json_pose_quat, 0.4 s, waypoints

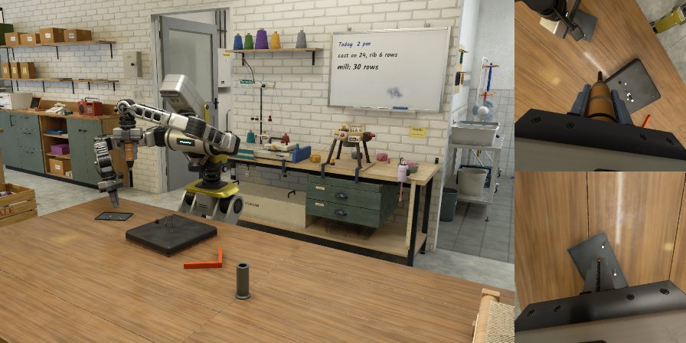R 426 -157 65, -2 24 -97, 97 23 3, 3. L 459 1 316, 0 0 -100, -55 83 0, 35. Base. Camera 1606 1366 666, -82 -52 -24, -54 84 0
{"right": {"position": [0.426, -0.157, 0.065], "rotation": [0.084, -0.616, -0.779, -0.088], "gripper": 0.003}, "left": {"position": [0.459, 0.001, 0.316], "rotation": [0.001, -0.289, 0.957, 0.000], "gripper": 0.035}, "base": [0.000, 0.000, 0.000]}

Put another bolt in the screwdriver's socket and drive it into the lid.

{"right": {"position": [0.437, -0.100, 0.075], "rotation": [0.236, -0.612, -0.715, -0.242], "gripper": 0.000}, "left": {"position": [0.459, 0.001, 0.317], "gripper": 0.025}}
